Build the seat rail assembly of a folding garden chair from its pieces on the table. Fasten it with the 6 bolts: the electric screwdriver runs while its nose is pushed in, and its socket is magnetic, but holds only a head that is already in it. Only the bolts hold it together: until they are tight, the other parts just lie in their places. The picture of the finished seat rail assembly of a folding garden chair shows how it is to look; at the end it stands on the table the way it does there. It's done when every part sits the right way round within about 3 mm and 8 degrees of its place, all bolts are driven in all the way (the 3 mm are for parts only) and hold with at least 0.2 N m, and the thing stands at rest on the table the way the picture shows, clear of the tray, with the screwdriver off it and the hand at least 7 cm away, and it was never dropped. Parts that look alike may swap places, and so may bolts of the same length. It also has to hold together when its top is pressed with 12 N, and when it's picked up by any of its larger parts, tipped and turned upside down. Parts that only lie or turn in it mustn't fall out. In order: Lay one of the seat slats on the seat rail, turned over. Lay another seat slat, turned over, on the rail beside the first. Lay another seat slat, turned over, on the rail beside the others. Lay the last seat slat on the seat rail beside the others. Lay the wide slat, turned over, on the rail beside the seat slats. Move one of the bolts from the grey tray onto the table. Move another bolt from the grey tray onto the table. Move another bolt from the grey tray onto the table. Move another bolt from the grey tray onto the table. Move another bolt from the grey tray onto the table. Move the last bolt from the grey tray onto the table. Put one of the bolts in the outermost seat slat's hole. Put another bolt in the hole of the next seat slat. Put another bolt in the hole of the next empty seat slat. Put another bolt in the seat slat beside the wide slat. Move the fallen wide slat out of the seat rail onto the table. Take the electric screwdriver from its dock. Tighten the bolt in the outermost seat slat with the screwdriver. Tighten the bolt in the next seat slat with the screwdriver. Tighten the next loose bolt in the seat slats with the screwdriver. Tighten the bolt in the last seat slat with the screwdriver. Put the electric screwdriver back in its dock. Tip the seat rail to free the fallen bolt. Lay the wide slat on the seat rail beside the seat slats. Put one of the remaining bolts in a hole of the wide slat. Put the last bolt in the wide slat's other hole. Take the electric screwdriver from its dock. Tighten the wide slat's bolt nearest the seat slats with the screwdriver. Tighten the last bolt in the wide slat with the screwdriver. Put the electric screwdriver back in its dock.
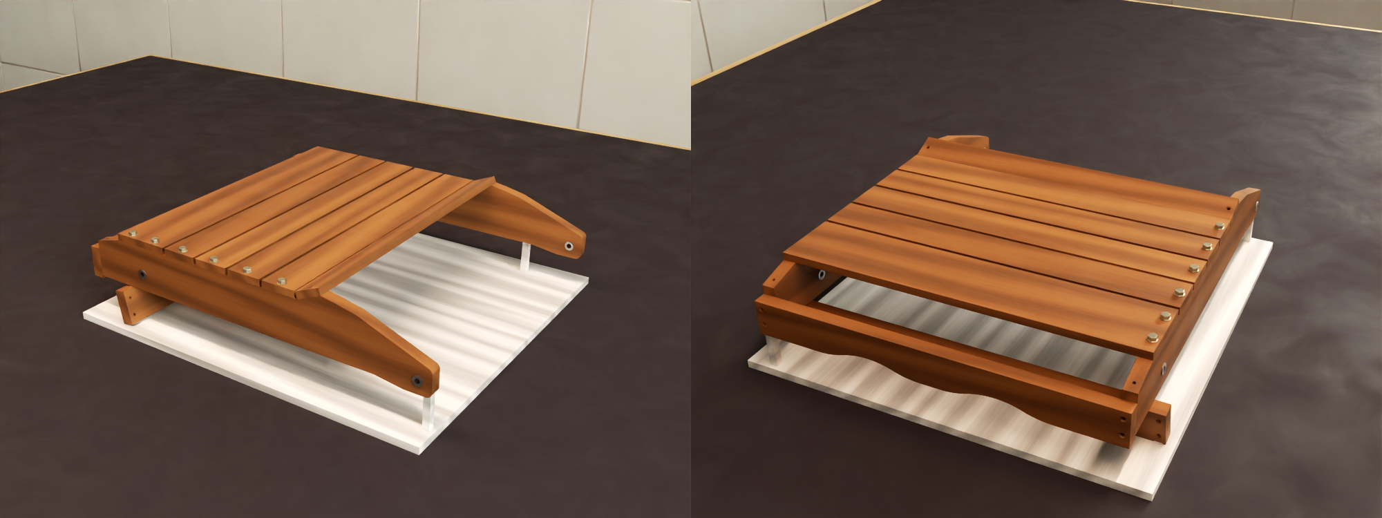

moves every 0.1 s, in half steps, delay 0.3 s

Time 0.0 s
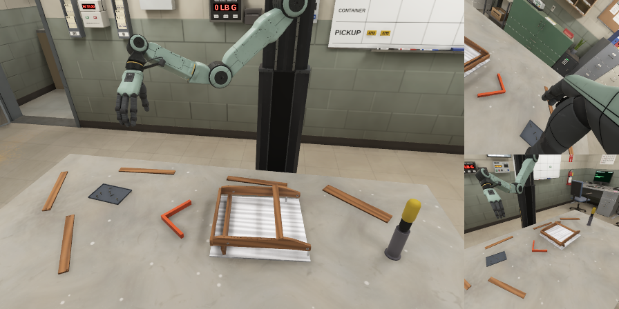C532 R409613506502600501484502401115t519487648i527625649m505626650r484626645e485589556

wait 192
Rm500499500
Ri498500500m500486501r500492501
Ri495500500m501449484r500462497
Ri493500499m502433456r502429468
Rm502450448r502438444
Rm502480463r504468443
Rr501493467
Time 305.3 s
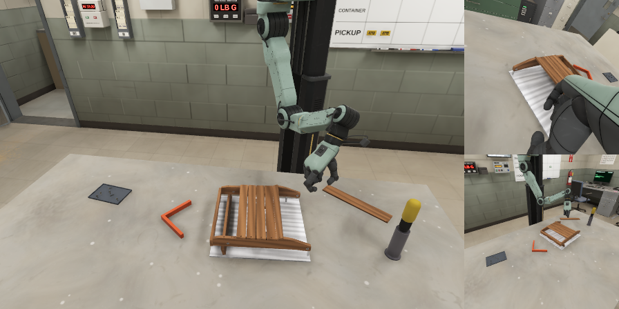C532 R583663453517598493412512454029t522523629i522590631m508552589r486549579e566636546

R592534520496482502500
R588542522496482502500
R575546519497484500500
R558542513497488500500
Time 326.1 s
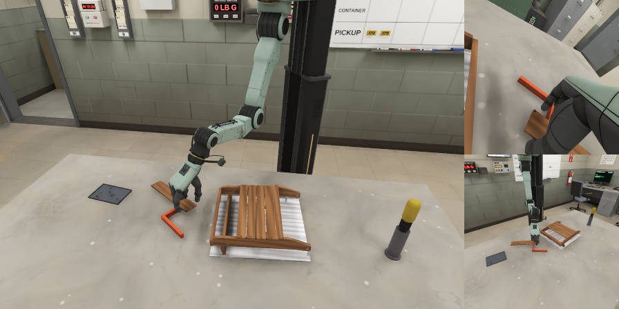C532 R457683456502600500428502431043t519514649i519598650m508553589r486549580e521637551

hold
hold
hold
hold
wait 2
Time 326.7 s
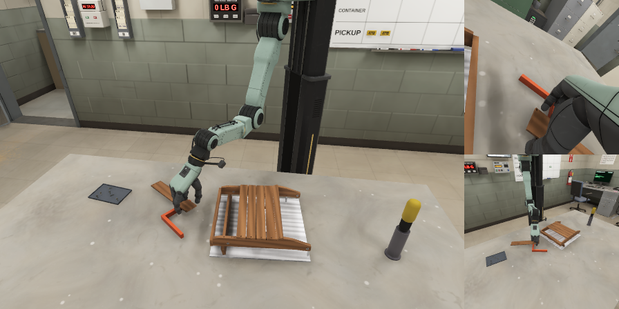C532 R457685456502600500428502431043t519514649i519598650m508553589r486549580e521637551

Rt500503500i500499500
Rt500507500i500496500
Ri500495500
Rt500505500i500495500
Rt500504500i500495500
Rt500504500i500495500
Rt500504500i500495500
Rt500504500i500495500
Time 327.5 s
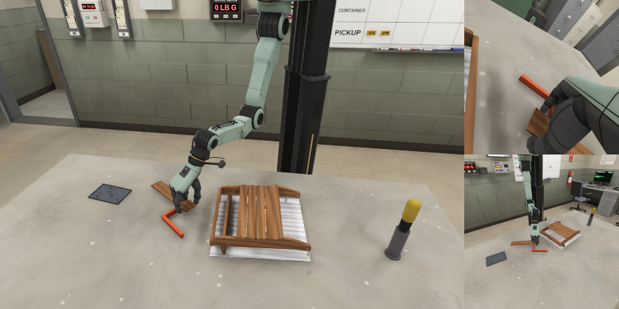C532 R457685456502600500428502431033t519521649i519593650m508553589r486549580e521637551

Rt500501500i500499500
Rt501504499i501496499m500500499r500500499
Rt501508498i501492498m500500496r500500496
Rt501509498i501491498
Rt501509499i501491499m500500496r500500496
Rm500500496r500500497
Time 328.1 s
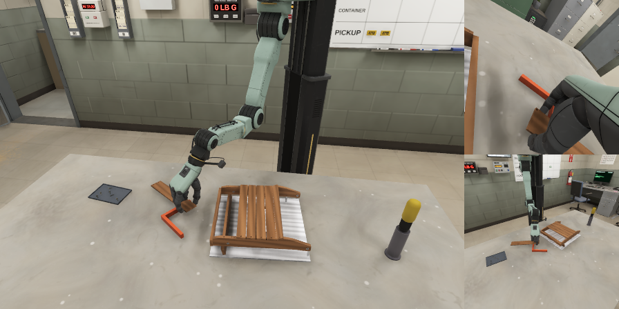C532 R457685456502600500428502431027t519524649i520588650m508553589r486549579e521637551

Rm500500496r500500497
Rm500500496r500501497
Rm500500496r500501497
Rr500501497
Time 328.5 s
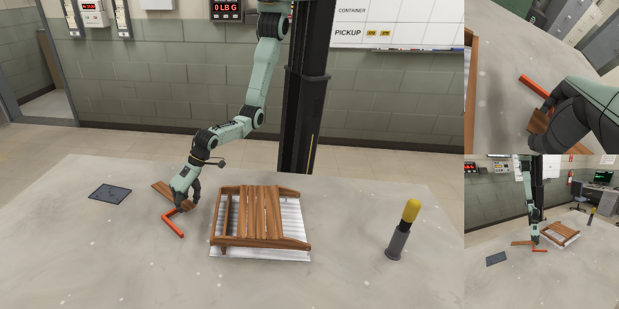C532 R457685456502600500428502431027t520525649i520588650m508553583r486549574e521637551

Rm500500497r500501497
Rm500501497r500501497
R500498500r500501498
R500484500r500501499
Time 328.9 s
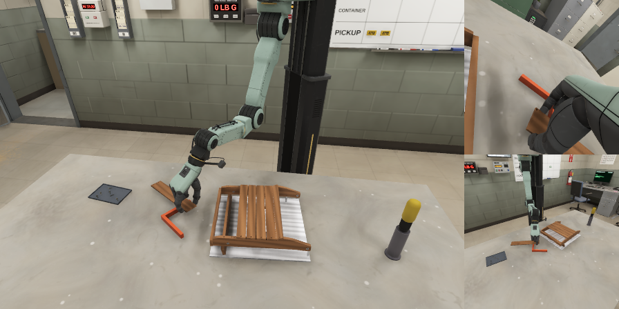C532 R457685456502600500428502431027t520525649i520588650m508553579r486550571e521638551

R500466500
R495444506
R488428511
R478416521
